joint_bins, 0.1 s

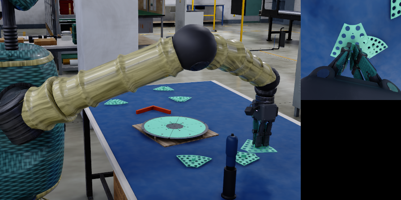R joints 119 27 46 80 -57 -69 38, 879 -190 113, 0 0 -100, 3 100 0, 7. Torso joints 505. Base. Camera 107 -1346 646, 28 92 -27, 96 -29 0

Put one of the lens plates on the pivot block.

128 123 129 129 131 130 130 1 128 128 128 128
